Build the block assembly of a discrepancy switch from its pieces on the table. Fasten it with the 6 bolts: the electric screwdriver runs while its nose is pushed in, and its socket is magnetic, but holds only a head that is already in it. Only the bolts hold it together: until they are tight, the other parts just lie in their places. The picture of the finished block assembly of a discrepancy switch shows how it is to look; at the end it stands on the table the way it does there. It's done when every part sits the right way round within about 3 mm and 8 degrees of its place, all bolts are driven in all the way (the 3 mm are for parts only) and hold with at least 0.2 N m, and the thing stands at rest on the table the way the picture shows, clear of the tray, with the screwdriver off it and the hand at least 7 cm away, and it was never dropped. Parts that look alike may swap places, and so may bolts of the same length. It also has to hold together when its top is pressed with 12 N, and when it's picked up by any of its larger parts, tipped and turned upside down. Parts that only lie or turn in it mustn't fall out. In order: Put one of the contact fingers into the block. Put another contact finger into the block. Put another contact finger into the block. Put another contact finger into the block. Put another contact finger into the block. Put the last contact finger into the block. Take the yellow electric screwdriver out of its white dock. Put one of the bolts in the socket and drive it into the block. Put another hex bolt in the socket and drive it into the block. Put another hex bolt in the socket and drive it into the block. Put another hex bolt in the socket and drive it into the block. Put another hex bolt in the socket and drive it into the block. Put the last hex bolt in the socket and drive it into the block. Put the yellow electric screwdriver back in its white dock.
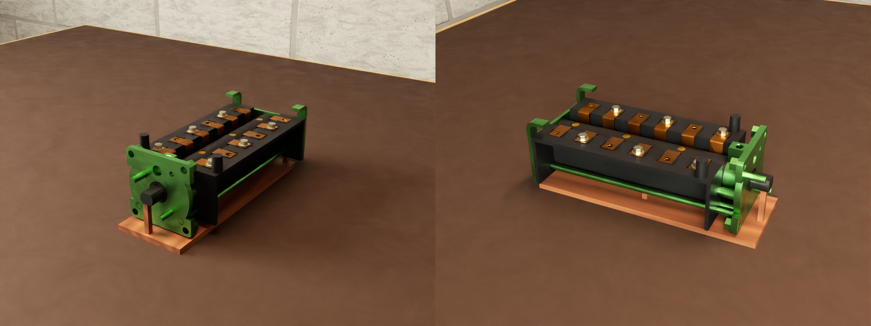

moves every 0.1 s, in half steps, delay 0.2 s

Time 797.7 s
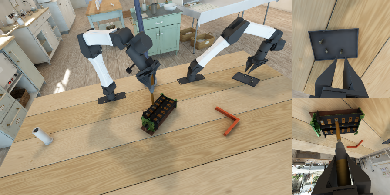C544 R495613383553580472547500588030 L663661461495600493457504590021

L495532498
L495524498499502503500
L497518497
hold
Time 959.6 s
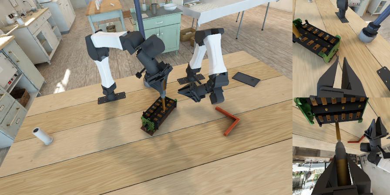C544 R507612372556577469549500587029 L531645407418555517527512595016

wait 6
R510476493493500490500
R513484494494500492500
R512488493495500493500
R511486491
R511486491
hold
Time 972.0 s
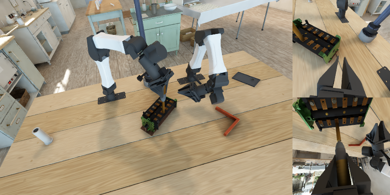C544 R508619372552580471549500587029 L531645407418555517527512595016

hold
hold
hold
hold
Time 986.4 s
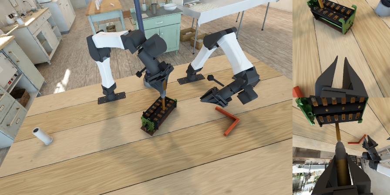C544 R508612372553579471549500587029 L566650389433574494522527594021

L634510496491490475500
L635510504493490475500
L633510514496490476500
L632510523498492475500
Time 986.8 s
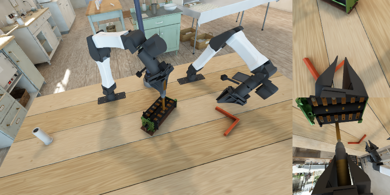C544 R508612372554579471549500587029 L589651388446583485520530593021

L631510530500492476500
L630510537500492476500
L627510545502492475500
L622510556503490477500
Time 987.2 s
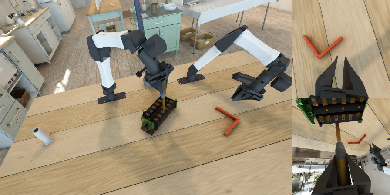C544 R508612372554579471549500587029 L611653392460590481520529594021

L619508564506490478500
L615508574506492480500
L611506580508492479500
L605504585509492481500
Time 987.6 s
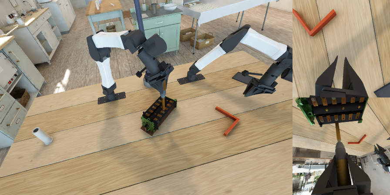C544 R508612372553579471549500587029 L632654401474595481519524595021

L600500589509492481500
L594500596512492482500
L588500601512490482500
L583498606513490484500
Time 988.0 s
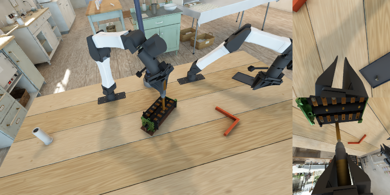C544 R508612372554579471549500587029 L650655416486598485517517597021

L578496610513490485500
L572498610516492487500
L565504609514492487500
L550512594513494490500
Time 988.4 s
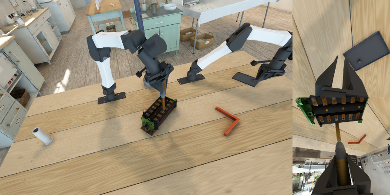C544 R508612372554579471549500587029 L664654434497600492512508599021

L531522572510494493500
L517524545
L508520523
hold
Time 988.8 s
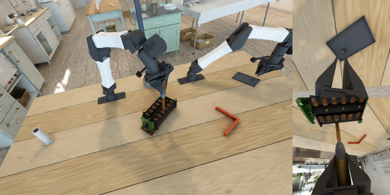C544 R508612372554579471549500587029 L671656447503600498509502600021

hold
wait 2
L497508503
hold
L499506503
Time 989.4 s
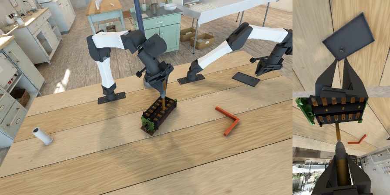C544 R508612372553579471549500587029 L671657448503600498508502600021

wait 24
L502502504
L502506504
L499512503
L499522503500500500500
L498528505499498498500
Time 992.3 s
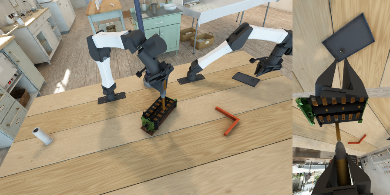C544 R508612372554579471549500587029 L671658448502600498508502600021

L500530504
L499528503
L500522500
L501514502
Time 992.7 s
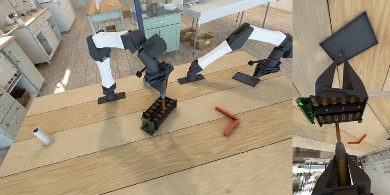C544 R508612372554579471549500587029 L671664448502600498508502600021

L502506504
hold
hold
hold
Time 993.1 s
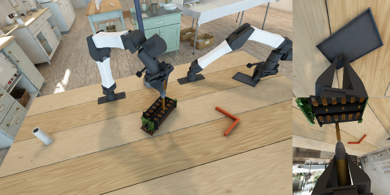C544 R508612372554579471549500587029 L671667448503600498508502600021

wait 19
L500496500
L499498498500500500500
L500500500500500500497
L502498499500500500508
L502498499500500500497
hold
L500502500500500500497
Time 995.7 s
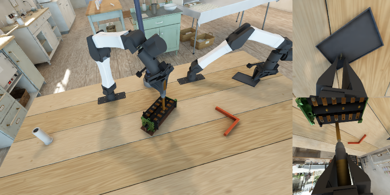C544 R508612372554579471549500587029 L670667448502600498509502600019

hold
L500502500500500500497
hold
hold
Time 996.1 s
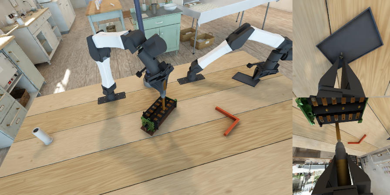C544 R508612372554579471549500587029 L671666448503600498508502600012

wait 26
L499498498
L499492498
L500484500500494500500
L501476502499486498500
L498478496497474499500
L497482497497460497500
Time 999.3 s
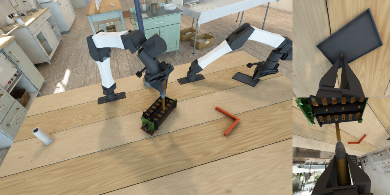C544 R508612372554579471549500587029 L670665448502600498506502600011

L495486498497448497500
L493488499495438498500
L493492499496434500500
L495494498496434500500
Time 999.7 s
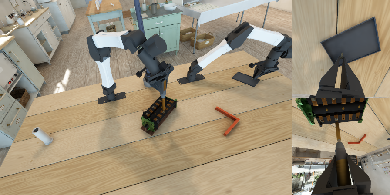C544 R508612372554579471549500587029 L670663447503600497483503599011

L497496497496434500500
L497496499494434501500
L500494500494434501500
L501494502494434501500
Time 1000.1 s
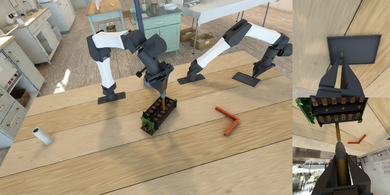C544 R508612372554579471549500587029 L669663447504600496447505584011

L502494504496434500500
L502496506496434500500
L503498507494438501500
L503500507494446501500
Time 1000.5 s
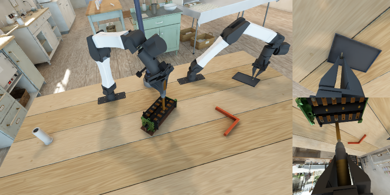C544 R508612372554579471549500587029 L669662447505600495419507558011

L502504506496458502500
L502508504498472501500
L501512502
L501512502
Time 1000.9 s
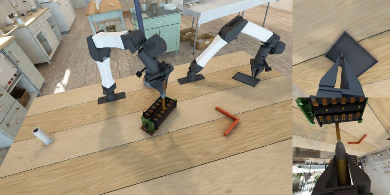C544 R508612372554579471549500587029 L669663448506600495405507531011

L501508502
L501504502
hold
hold
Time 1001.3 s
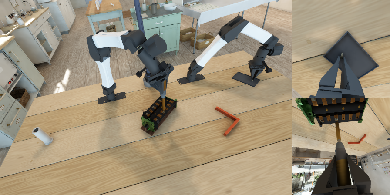C544 R508612372554579471549500587029 L669665448506600495404507528011

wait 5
L500498500
L501498497
L501498497500500500510
hold
hold
hold
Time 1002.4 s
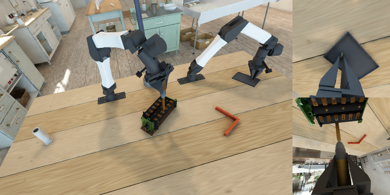C544 R508612372554579471549500587029 L669666448506600495404507528021

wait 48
R514476498493498490500 L500494500
R518474507493496488500 L500488500
R525468528491490484500 L501476497
R535462555489482481500 L501464497499504498500
R546454580487476475500 L497456497498514496500
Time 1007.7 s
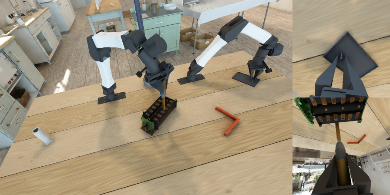C544 R509612374555578472547499588029 L669664448505600495404506528021

R555450601487470471500 L492456491500526496497
R554448614488466468500 L485466491500540496508
R548448621488466468500 L481476491500552496500
R539448625490466467500 L477486493500562496497
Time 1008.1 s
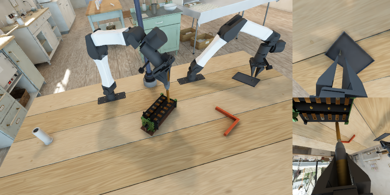C544 R516609390566572479531499595029 L667658447506600494408508539019

R532450623492466466500 L478488494499566494500
R525454611493468468500 L479488496501568493500
R518458590496474471500 L482488499501568493500
R514460562496482476500 L485490500501568493500
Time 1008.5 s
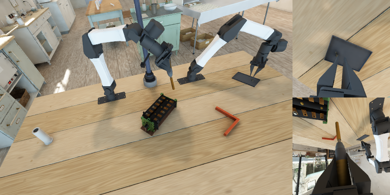C544 R520606411577563491512500599029 L663657447505600492429509570016

R512462536498490479500 L487490501499568494500
L488490503499568494500
R511464506 L491490504500568491500
L491494504500568491500
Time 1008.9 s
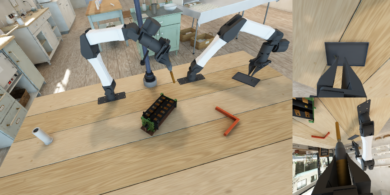C544 R520605419580560497504500600029 L661656447505599491462510592016

L492494506500568491500
L493492505501568493500
L496492506501568493500
L500490504499568492500
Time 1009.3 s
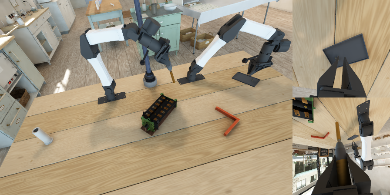C544 R520605419580560497504500600029 L659656448505599489501510599016

L504490505499568492500
L508490503500568489500
L510490502500568489500
L512490502500566489500
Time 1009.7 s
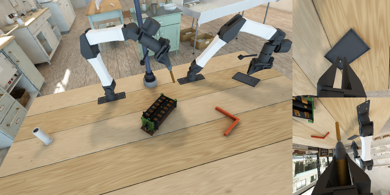C544 R520605419580560497504500600029 L659655449504599488541510591016

L512490502500566491500
L513490499500566491500
L514490496500568489500
L515490494500568489500
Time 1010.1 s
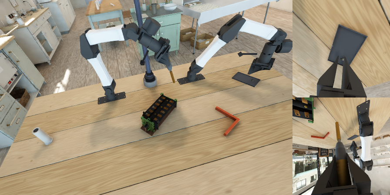C544 R520605419580560497504500600029 L661655450504599486573507569016

L516490491500568489500
L515492489500568489500
L517492488500568489500
L519492488500568489500
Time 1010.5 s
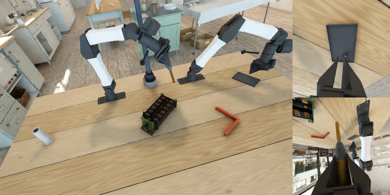C544 R520605419580560497504500600029 L664654449504599485594501535016

L520492485500566489500
L519496483500564489500
L518500481498560490500
L512510482499548492500
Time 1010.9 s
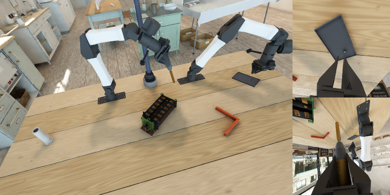C544 R520605419580560497504500600029 L667653447504599483600496497016

L506514484499532494500
L502516488499518498500
L500512491
hold
